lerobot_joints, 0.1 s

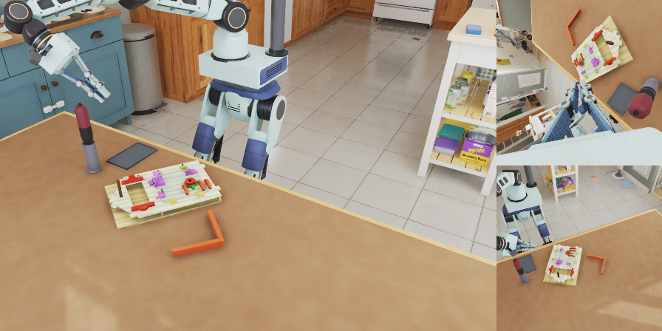R joints 26 66 27 35 14 106 -46, 619 -32 287, -25 67 -70, 52 -52 -68, 6. Torso joints 370. Base. Camera 1338 923 773, -71 -46 -54, -54 84 0
{"j1.pos": 26.0, "j2.pos": 66.5, "j3.pos": 26.6, "j4.pos": 34.5, "j5.pos": 14.4, "j6.pos": 105.6, "j7.pos": -46.3, "grip.pos": 4, "t1.pos": 370.4, "forward.pos": 0.0, "left.pos": 0.0, "turn_left.pos": 0.0}

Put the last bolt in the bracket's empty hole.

{"j1.pos": 24.7, "j2.pos": 65.9, "j3.pos": 27.1, "j4.pos": 35.0, "j5.pos": 11.8, "j6.pos": 104.0, "j7.pos": -54.6, "grip.pos": 3, "t1.pos": 370.4, "forward.pos": 0.0, "left.pos": 0.1, "turn_left.pos": 0.0}
